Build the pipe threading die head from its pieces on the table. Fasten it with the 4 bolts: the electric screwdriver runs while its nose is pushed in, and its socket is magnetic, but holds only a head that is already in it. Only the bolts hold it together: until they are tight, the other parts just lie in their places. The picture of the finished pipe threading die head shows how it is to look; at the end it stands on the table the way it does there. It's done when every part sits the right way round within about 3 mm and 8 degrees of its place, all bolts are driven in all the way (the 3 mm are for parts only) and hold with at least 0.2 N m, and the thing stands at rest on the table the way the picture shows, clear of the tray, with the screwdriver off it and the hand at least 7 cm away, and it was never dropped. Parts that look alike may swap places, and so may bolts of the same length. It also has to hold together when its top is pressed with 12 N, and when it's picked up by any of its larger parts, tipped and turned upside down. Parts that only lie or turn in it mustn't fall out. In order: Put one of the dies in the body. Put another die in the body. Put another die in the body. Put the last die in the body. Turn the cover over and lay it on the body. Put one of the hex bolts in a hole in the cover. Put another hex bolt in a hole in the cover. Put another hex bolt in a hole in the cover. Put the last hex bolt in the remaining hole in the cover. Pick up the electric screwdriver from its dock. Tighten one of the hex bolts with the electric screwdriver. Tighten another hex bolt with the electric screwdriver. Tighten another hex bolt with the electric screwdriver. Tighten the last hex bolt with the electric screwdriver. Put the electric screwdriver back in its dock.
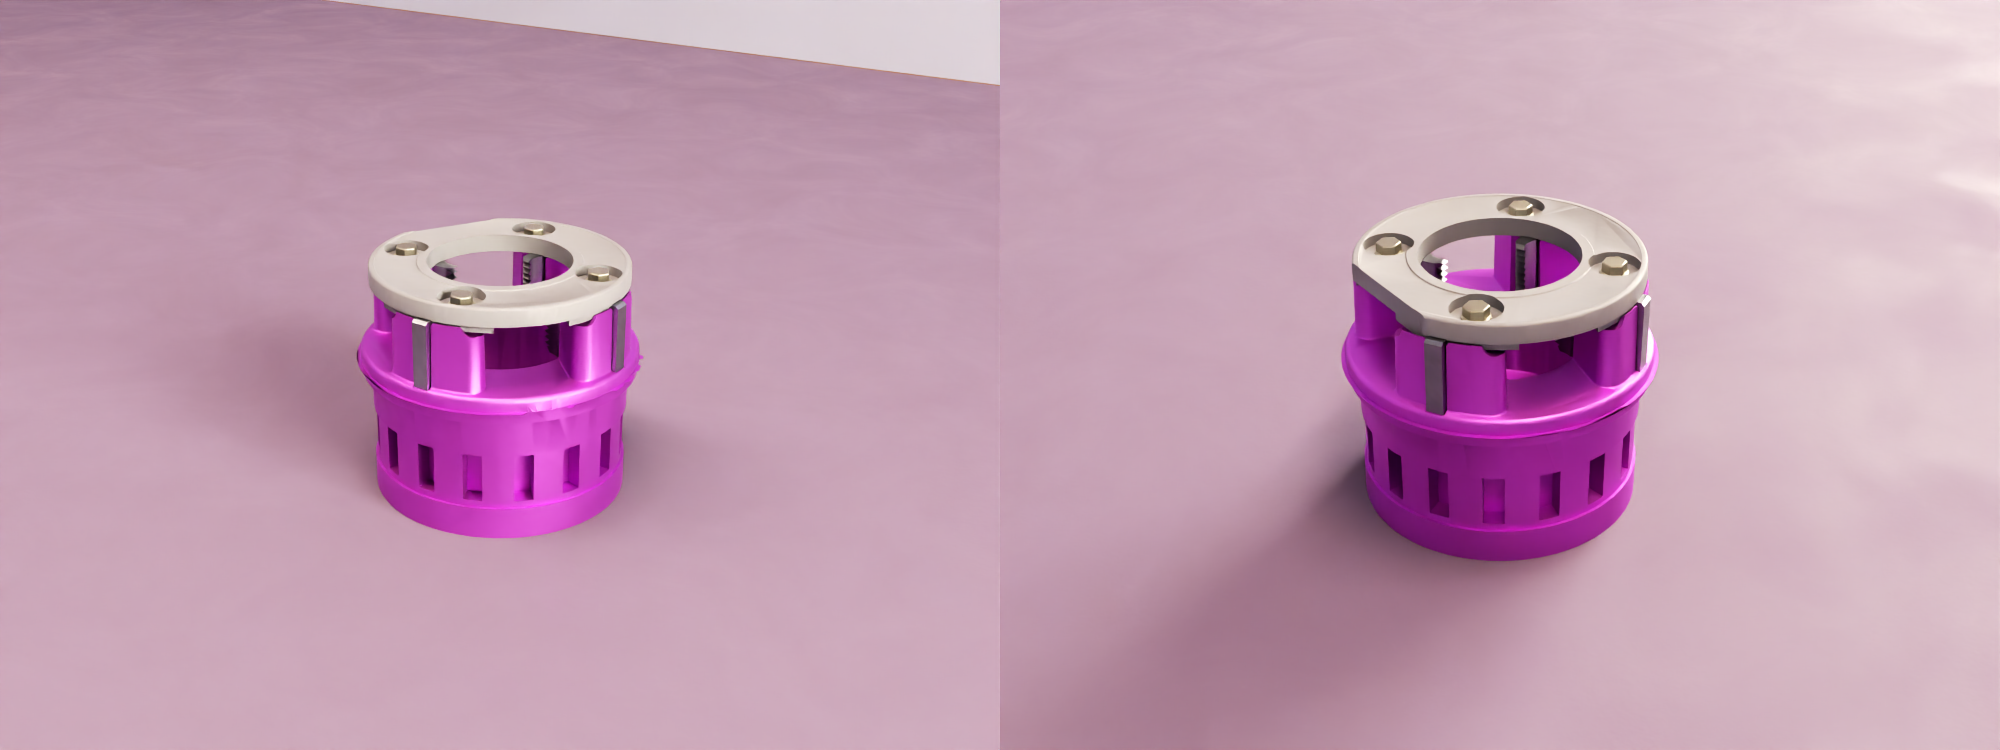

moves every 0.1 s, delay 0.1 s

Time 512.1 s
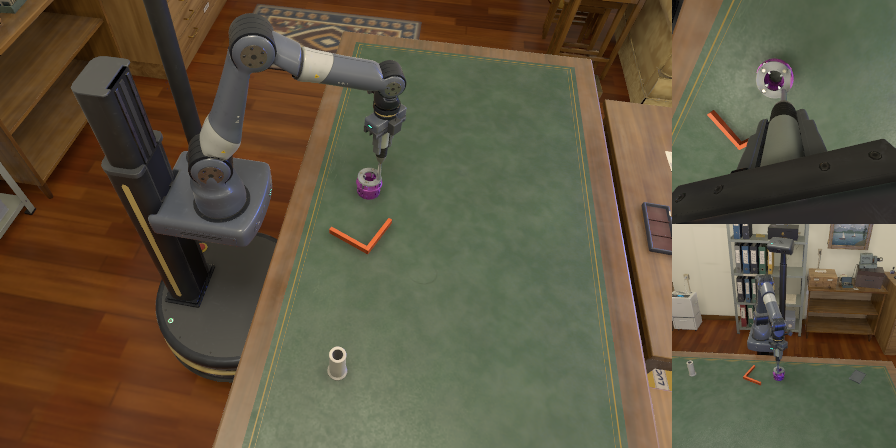C554 R531755499500600500575500567032e454663487

R499496499
R500494499
R500492499
R500489499
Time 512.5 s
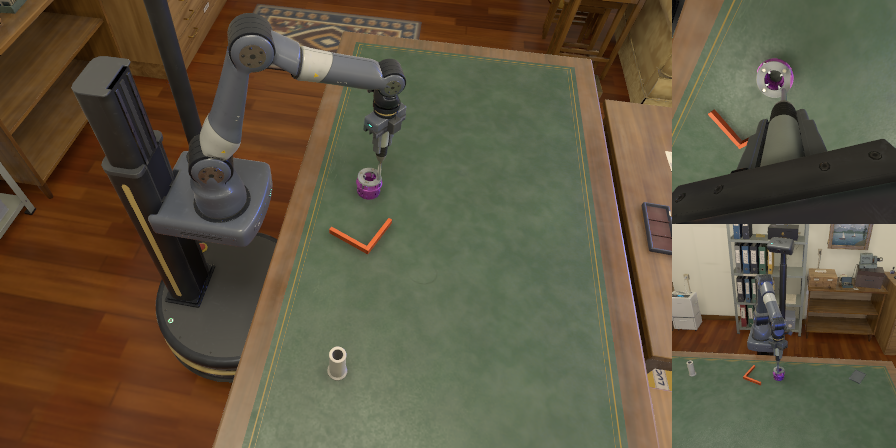C554 R531754499500600500575500567032e453663487

R499491500
R498493500
R495495501
R489497503
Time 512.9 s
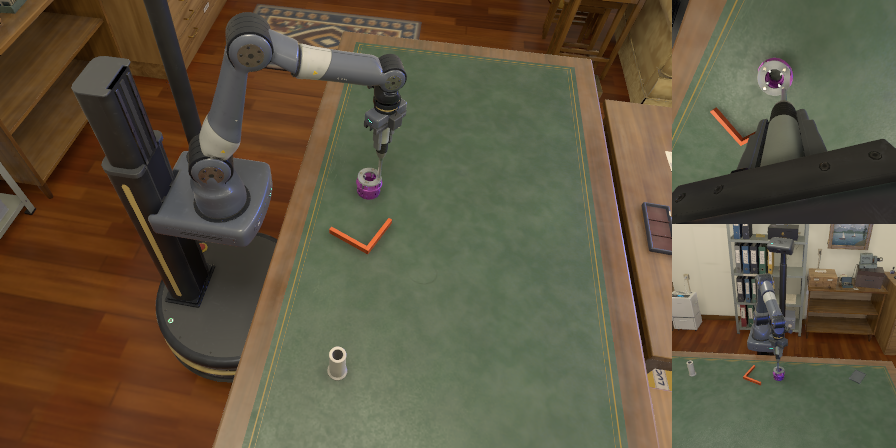C554 R531750499501600500574500567032e452663487

R482499506
R478499507
R477500508
R479500508
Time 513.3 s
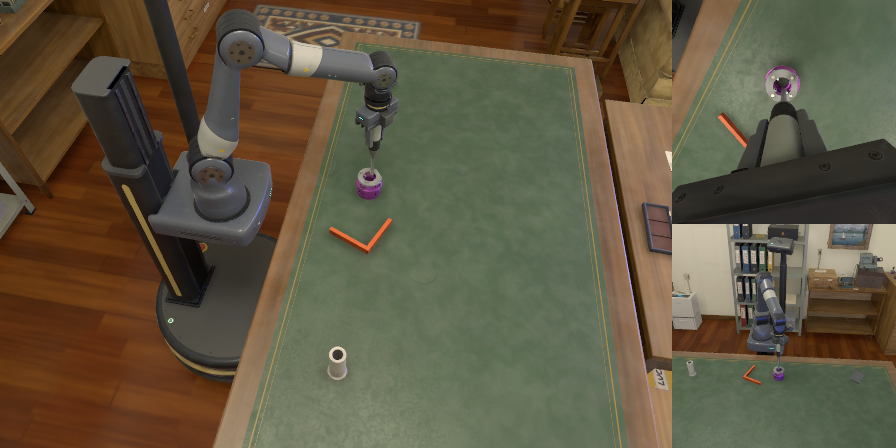C554 R524750501501600499575500567032e447660487

R486501505
R492501503
R496500501
hold
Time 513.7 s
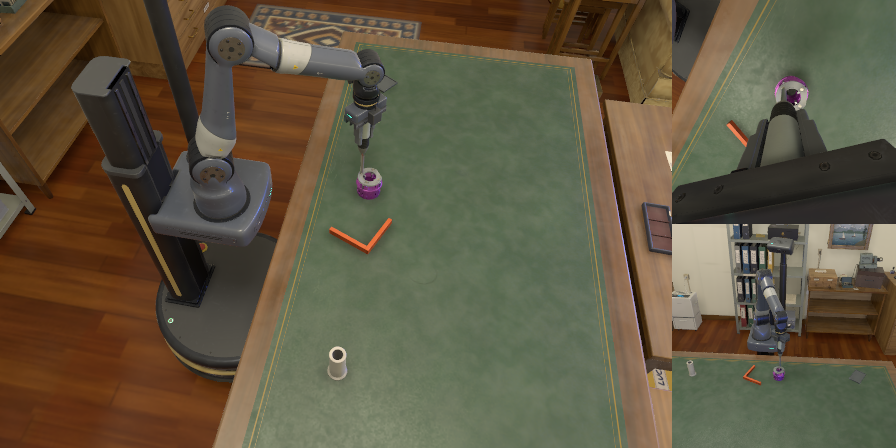C554 R518751504501600500574500567032e442659487

hold
hold
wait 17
R500501499
R500504499
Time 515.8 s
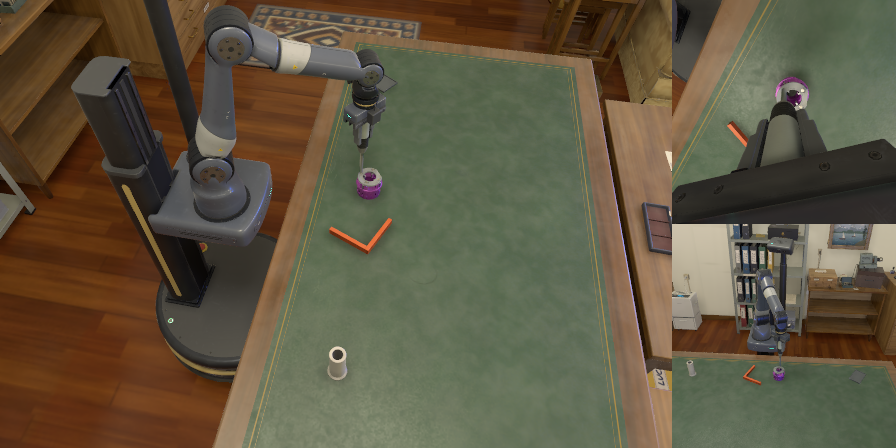C554 R518751504501600500575500567032e442659487

R499505499
R499505499
R499505499
hold
